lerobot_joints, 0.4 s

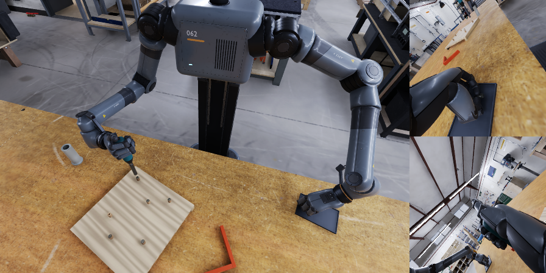R joints -7 20 11 105 127 -80 9, 431 -165 1042, -39 89 24, 92 35 17, 0, tips 69 94 79, 24 40 80, 6 36 75, -12 29 66. L joints -5 76 -24 86 120 -52 -90, 384 467 762, 0 0 -100, -41 91 0, 0, tips 18 -37 107, 25 -55 109, 6 -44 75, -13 -40 67. Torso joints 707. Base. Camera 780 136 1542, -63 -15 -76, -25 97 2
{"right_j1.pos": -7.0, "right_j2.pos": 20.4, "right_j3.pos": 11.4, "right_j4.pos": 105.2, "right_j5.pos": 127.1, "right_j6.pos": -79.6, "right_j7.pos": 9.3, "right_grip.pos": 0, "right_thumb_x.pos": 68.9, "right_thumb_y.pos": 93.6, "right_thumb_z.pos": 79.0, "right_index_x.pos": 24.1, "right_index_y.pos": 40.1, "right_index_z.pos": 80.2, "right_middle_x.pos": 5.6, "right_middle_y.pos": 35.9, "right_middle_z.pos": 75.1, "right_ring_x.pos": -12.1, "right_ring_y.pos": 29.1, "right_ring_z.pos": 66.2, "left_j1.pos": -4.8, "left_j2.pos": 75.7, "left_j3.pos": -24.4, "left_j4.pos": 86.1, "left_j5.pos": 119.5, "left_j6.pos": -52.5, "left_j7.pos": -90.0, "left_grip.pos": 0, "left_thumb_x.pos": 17.5, "left_thumb_y.pos": -37.5, "left_thumb_z.pos": 107.2, "left_index_x.pos": 24.7, "left_index_y.pos": -55.0, "left_index_z.pos": 108.6, "left_middle_x.pos": 5.6, "left_middle_y.pos": -43.9, "left_middle_z.pos": 75.4, "left_ring_x.pos": -13.1, "left_ring_y.pos": -40.3, "left_ring_z.pos": 67.3, "t1.pos": 706.9, "forward.pos": 0.0, "left.pos": 0.0, "turn_left.pos": 0.0}

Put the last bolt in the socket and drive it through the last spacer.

{"right_j1.pos": -7.1, "right_j2.pos": 20.5, "right_j3.pos": 11.4, "right_j4.pos": 105.5, "right_j5.pos": 127.0, "right_j6.pos": -79.5, "right_j7.pos": 9.3, "right_grip.pos": 0, "right_thumb_x.pos": 66.3, "right_thumb_y.pos": 95.4, "right_thumb_z.pos": 79.4, "right_index_x.pos": 24.1, "right_index_y.pos": 39.9, "right_index_z.pos": 75.4, "right_middle_x.pos": 5.6, "right_middle_y.pos": 37.6, "right_middle_z.pos": 69.8, "right_ring_x.pos": -12.1, "right_ring_y.pos": 31.6, "right_ring_z.pos": 61.0, "left_j1.pos": -4.7, "left_j2.pos": 75.5, "left_j3.pos": -24.4, "left_j4.pos": 86.0, "left_j5.pos": 119.5, "left_j6.pos": -52.4, "left_j7.pos": -90.0, "left_grip.pos": 0, "left_thumb_x.pos": 18.4, "left_thumb_y.pos": -39.8, "left_thumb_z.pos": 105.4, "left_index_x.pos": 24.5, "left_index_y.pos": -51.4, "left_index_z.pos": 107.0, "left_middle_x.pos": 5.6, "left_middle_y.pos": -43.9, "left_middle_z.pos": 72.9, "left_ring_x.pos": -13.1, "left_ring_y.pos": -40.3, "left_ring_z.pos": 64.8, "t1.pos": 706.9, "forward.pos": 0.0, "left.pos": 0.0, "turn_left.pos": 0.0}
